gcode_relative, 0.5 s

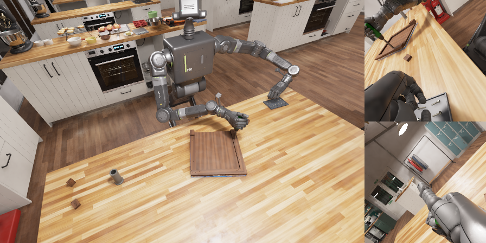R 519 102 196, 47 88 -2, 88 -47 2, 0, tips 66 95 80, 22 45 75, 5 43 74, -11 41 74, -29 47 77. L 314 500 41, 1 -11 -99, -12 99 -11, 3, tips 17 -34 106, 18 -61 108, 6 -44 74, -10 -40 66, -21 -39 59. Base. Camera 1011 -471 850, -68 25 -69, 41 91 -7

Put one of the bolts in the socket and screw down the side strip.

T1 G91 G1 X0.8 Y-1.4 Z-1.2
T2 G91 G1 X0.0 Y0.0 Z0.0 A0.0 B0.0 C0.0 S3.3
